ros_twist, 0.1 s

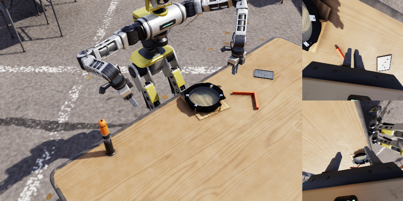R 387 -457 265, 4 37 -93, -97 23 5, 70. L 454 211 106, -1 1 -100, -13 99 1, 9. Base. Camera 1278 -940 1188, -61 40 -68, 61 79 -8

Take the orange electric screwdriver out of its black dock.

right_twist: {linear: {x: 0.008, y: -0.221, z: 0.037}, angular: {x: -0.46, y: 0.11, z: -0.10}}
right_gripper: {position: 0.070}
left_twist: {linear: {x: 0.016, y: 0.074, z: 0.000}, angular: {x: -0.03, y: -0.01, z: 0.76}}
left_gripper: {position: 0.010}
cmd_vel: {linear: {x: 0.000, y: 0.000}, angular: {z: 0.00}}
